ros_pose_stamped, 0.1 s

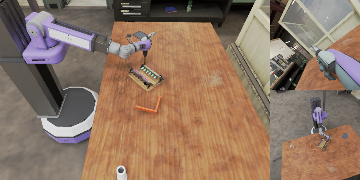R 722 62 979, 20 98 -10, 98 -20 2, 0, tips 65 95 80, 22 31 62, 6 27 63, -11 29 67, -28 37 73. Base. Camera 653 -1021 1655, -1 66 -75, 100 2 0
pose: {position: {x: 0.7219, y: 0.0619, z: 0.9790}, orientation: {x: -0.568, y: -0.474, z: -0.526, w: 0.419}}
gripper: {position: 0.0000}
thumb: {thumb_x: 0.0649, thumb_y: 0.0950, thumb_z: 0.0798}
index: {index_x: 0.0220, index_y: 0.0306, index_z: 0.0625}
middle: {middle_x: 0.0056, middle_y: 0.0271, middle_z: 0.0630}
ring: {ring_x: -0.0107, ring_y: 0.0289, ring_z: 0.0674}
little: {little_x: -0.0275, little_y: 0.0369, little_z: 0.0729}
base: {forward: 0.0000, left: 0.0000, turn_left: 0.000}

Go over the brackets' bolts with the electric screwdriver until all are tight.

pose: {position: {x: 0.7217, y: 0.0624, z: 0.9828}, orientation: {x: -0.569, y: -0.477, z: -0.523, w: 0.418}}
thumb: {thumb_x: 0.0636, thumb_y: 0.0960, thumb_z: 0.0793}
index: {index_x: 0.0217, index_y: 0.0320, index_z: 0.0599}
middle: {middle_x: 0.0054, middle_y: 0.0303, middle_z: 0.0551}
ring: {ring_x: -0.0115, ring_y: 0.0303, ring_z: 0.0615}
little: {little_x: -0.0276, little_y: 0.0360, little_z: 0.0692}
base: {forward: 0.0000, left: 0.0002, turn_left: 0.000}
